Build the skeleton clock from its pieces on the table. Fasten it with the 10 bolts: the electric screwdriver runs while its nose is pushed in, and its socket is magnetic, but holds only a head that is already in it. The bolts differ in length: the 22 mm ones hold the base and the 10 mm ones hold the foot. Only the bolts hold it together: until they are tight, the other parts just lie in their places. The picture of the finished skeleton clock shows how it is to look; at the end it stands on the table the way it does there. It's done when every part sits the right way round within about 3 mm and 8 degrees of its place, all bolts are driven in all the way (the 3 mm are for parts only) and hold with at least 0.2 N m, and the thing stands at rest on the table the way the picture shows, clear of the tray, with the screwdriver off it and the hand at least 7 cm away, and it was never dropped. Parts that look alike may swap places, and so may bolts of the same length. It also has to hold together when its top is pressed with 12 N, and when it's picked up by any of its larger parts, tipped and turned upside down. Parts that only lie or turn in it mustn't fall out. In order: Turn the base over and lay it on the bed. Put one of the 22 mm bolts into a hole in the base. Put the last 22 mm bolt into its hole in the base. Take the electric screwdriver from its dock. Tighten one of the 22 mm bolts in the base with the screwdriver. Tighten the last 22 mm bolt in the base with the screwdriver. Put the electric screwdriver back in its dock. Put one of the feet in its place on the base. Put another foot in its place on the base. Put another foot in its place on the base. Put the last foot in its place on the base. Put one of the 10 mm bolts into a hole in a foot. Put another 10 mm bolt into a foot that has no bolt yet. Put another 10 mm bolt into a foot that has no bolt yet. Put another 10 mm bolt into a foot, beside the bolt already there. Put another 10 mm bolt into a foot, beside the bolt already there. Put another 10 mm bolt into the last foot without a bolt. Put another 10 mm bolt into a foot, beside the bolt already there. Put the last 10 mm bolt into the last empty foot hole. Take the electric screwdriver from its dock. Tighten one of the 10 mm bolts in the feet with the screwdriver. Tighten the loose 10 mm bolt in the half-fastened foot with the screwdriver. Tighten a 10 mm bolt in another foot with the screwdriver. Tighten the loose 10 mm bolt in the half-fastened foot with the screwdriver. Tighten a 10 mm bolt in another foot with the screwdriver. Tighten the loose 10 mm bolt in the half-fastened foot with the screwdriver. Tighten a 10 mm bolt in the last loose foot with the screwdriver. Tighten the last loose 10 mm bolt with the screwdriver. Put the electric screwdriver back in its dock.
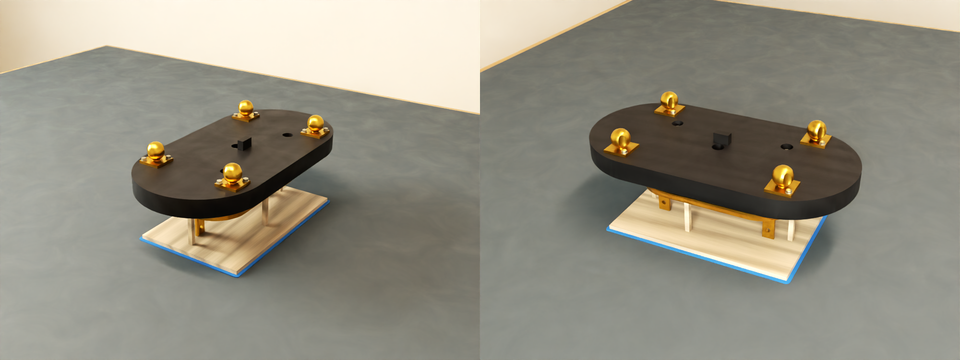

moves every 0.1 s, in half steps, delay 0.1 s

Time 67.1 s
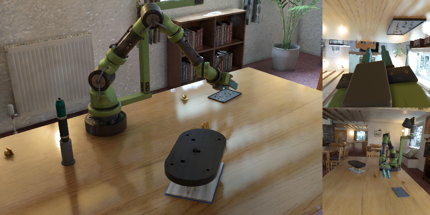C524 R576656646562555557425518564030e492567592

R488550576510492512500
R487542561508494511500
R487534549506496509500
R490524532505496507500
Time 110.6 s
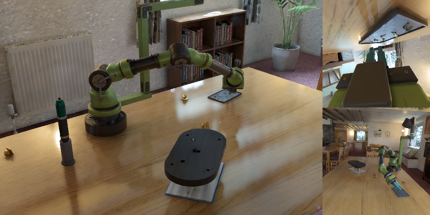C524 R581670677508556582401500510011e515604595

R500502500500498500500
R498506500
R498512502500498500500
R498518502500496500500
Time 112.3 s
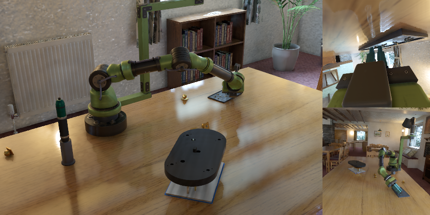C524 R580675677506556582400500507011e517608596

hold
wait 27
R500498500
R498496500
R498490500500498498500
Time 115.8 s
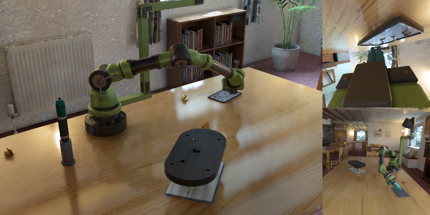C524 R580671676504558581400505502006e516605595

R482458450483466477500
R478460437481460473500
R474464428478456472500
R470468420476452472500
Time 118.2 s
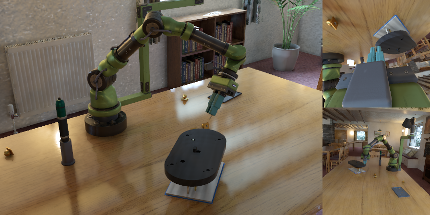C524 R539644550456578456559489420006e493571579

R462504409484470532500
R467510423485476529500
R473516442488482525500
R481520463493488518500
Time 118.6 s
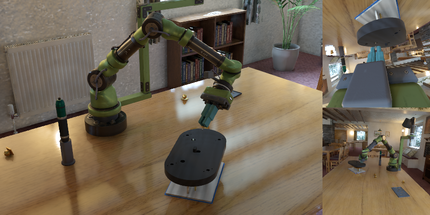C524 R531646532450561438576497435006e493572578

R490520480496494509500
R496518491
R499514496
R500510500500500500500
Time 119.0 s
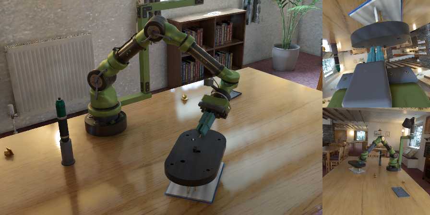C524 R529650528449556435579500439006e495574577

R500506502500500500515
R500504500500500500507
R500502500
hold
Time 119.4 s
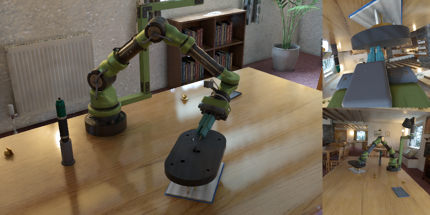C524 R530651528449556435579500439006e496575577

hold
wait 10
R500498500
R500496500500498500500
R500492500498496502500
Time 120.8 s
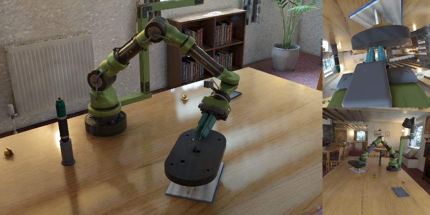C524 R529651528449556435579500439013e496575577

R500492500493492505517
R500490498489484506500
R502490500485478509500
R502490502480474512500e499492515
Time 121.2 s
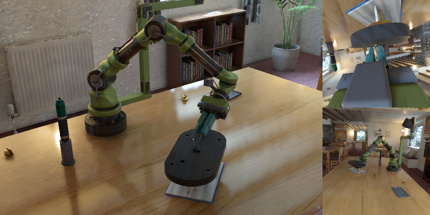C524 R529649528452551429583500444020e495573579

R502490502478472510500
R500492502480474510500
R500496500483478509500
R502496500489484506500
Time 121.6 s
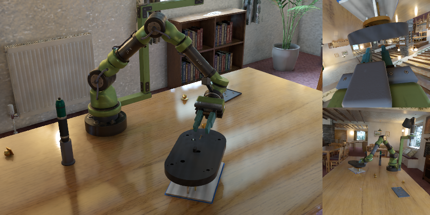C524 R530647528465536414593500462030e495572582

R502496500494492501500
R500498502498496500500
hold
hold
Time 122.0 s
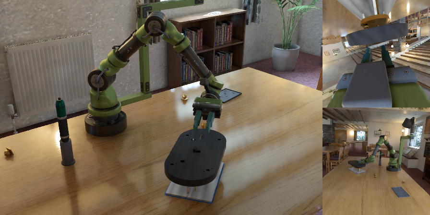C524 R530646528471530409595500470030e495571584

hold
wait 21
R500502498500502500500
R500506498500504500500
R500510498498506500500
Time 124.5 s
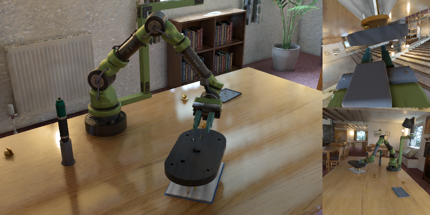C524 R530647528470530409595500469030e495571584

R502512498498508500500
R502514498500506500500
R500512500
R500508500500502500500
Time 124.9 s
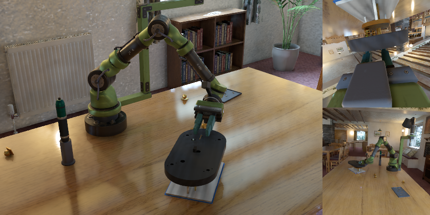C524 R530650528466530411594500465030e498574583

R500506500
hold
hold
R500500500500500500470
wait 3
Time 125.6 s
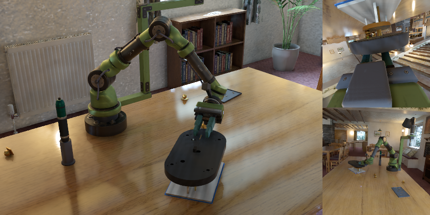C524 R530651528465530411593500464030e499576583

hold
hold
hold
hold
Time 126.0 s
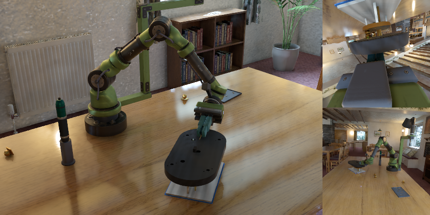C524 R530651528465530411593500464006e499576583

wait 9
R500498500
R500496502
R500492500502500500500
R497486494506500497500
R493482487513500493500
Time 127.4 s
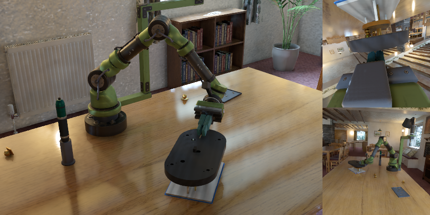C524 R530649528466531411593500464006e498575583

R490478480521502492500
R486476470532504488500
R482476461542504484500
R477476454547504479500
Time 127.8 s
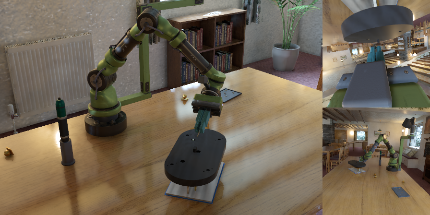C524 R527644522467550420593500462006e489568579

R474480450548504476500
R474486450550504476500
R476490452552504476500
R476496452552504476500
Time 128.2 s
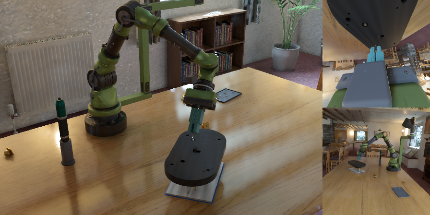C524 R522640511476580446591500459006e473560571

R478500451550504476500
R478506449550504476500
R478510449550504474500
R478516451548504474500
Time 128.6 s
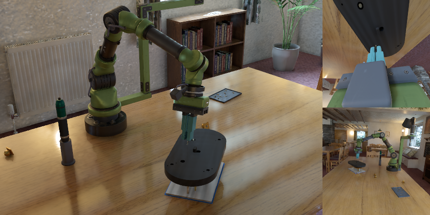C524 R516641500491598482590500456006e465562560

R480520457543504478500
R483522467533502481500
R489524476524502487500
R493524485517502491500
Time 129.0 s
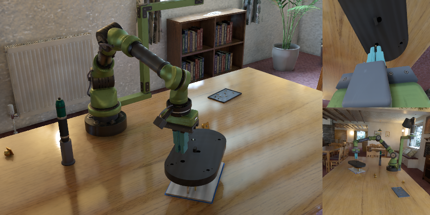C524 R512645491507599511588499453006e460573545

R497520493509500496500
R499512496
R500508500500500500500
R500506500
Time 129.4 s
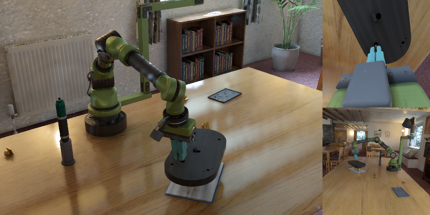C524 R512649489509598517588500453006e459578540

hold
hold
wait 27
R500502500
R502506502
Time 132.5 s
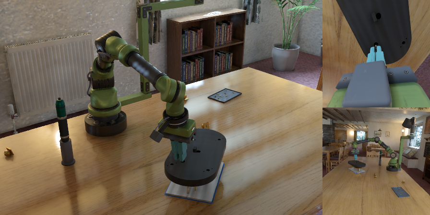C524 R512649490509598517588500453006e459578540

R502510502
R502510502
R502508502
R500506500
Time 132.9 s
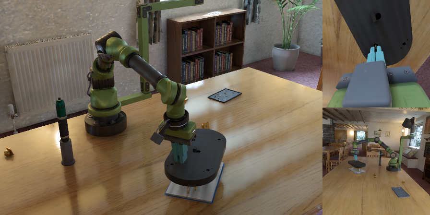C524 R512651490509598517588500453006e460578539

R500504500
R500504500
hold
hold
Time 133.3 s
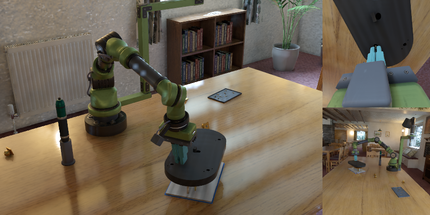C524 R512652490509598517588500453006e460579539

hold
hold
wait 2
R498502500
R498504500
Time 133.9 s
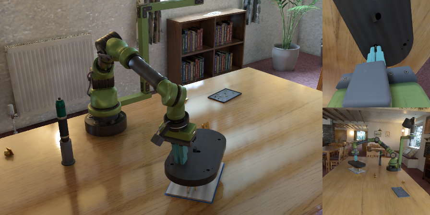C524 R512652490509598517588500453006e460579539

R500504500
R500502500500500500514
R500502500500498500506
hold
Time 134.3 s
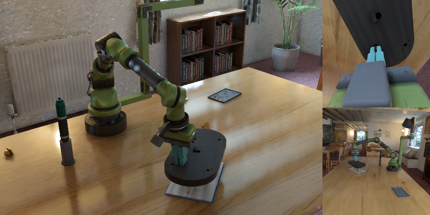C524 R512653490510598517588500453006e459579539

R500500500500500500500
hold
hold
hold
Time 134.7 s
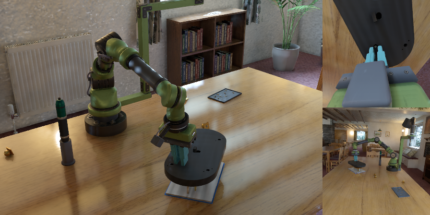C524 R512653490509598517588500453012e459579539

hold
hold
hold
hold
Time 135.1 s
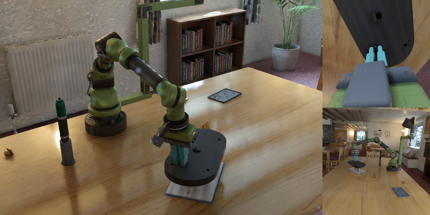C524 R512653490509598517588500453012e459579539

hold
hold
hold
hold
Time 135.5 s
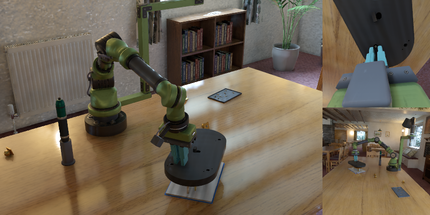C524 R512653490509598517588500453012e459579539

hold
hold
hold
hold
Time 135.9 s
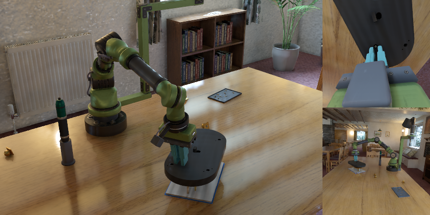C524 R512653490509598517588500453012e459579539

hold
hold
hold
hold
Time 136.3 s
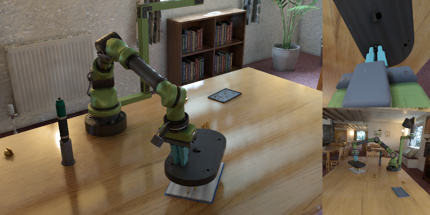C524 R512653490509598517588500453012e459579539

hold
hold
hold
hold
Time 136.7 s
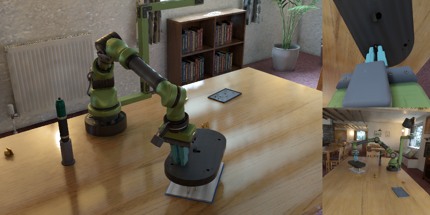C524 R512653490509598517588500453012e459579539

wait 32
R500498500
R500496500
R500492500
R500486500
R501478504500502500500
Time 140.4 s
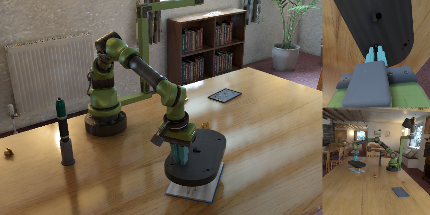C524 R512652490509598517588500453012e459579539

R500468510500508500500
R500458522500514500540
R502448532500520500540e483462530
R498438543500524502540
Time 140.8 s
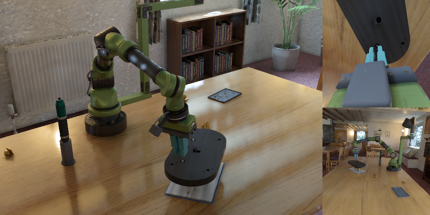C524 R512645492511598516586499448012e458574543

R488430553501530504540
R476426557499534506527
R461428552498534509500
R446432545498534513500
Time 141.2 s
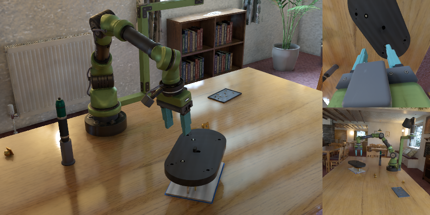C524 R510631503512598513572501431062e454562555

R430436538497534517500
R418438530496532519500
R413440523495532517500
R410442517494532513500
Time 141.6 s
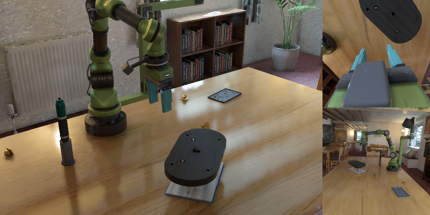C524 R495616512504600507552504415062e448553571

R408446520494532509500
R408450522493532507500
R408452522491532504500
R409454524490530500500
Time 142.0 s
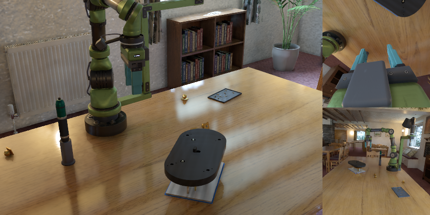C524 R475604517498600502529502404062e444549586

R410458528489530498500
R408462530487532496500
R409466534484534493500
R411472537482534489500
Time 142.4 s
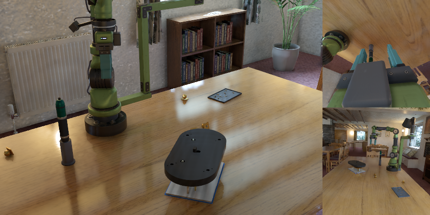C524 R455595523499600493505493400062e443548602

R414480541481534483500
R415488543478534480500e520518574
R415498545477534478500
R421510546477536474500
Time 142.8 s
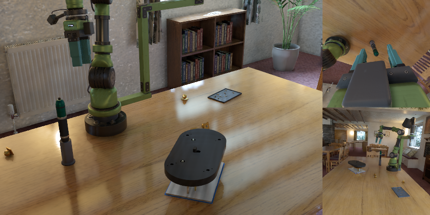C524 R436590532508597477477479405062e445551620

R429522546476536468500
R437532545475534464500
R449542540474532460500e500526553
R460552534475530456500
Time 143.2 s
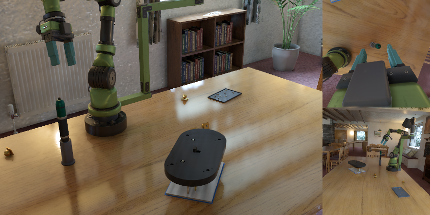C524 R420595542521587455447472420062e449556633

R469560528477528454500
R478566523479524453500
R487570515483518454500
R493572503488510460500
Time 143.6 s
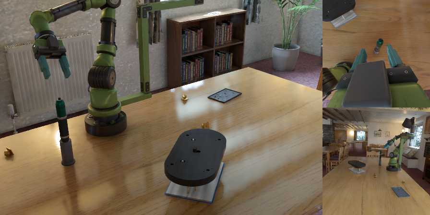C524 R413608549537566435424482438062e447559639

R498574490492500469500
R501570482496492478500e428468430
R500558478498488488500
R498546478499488496500
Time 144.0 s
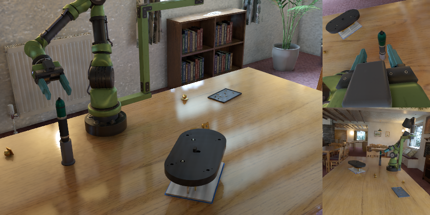C524 R413624547552550430421498439062e433555630

R498542478500486500500e432506474
R499542474502484500500
R500544467502480500500
R498538470500482500500
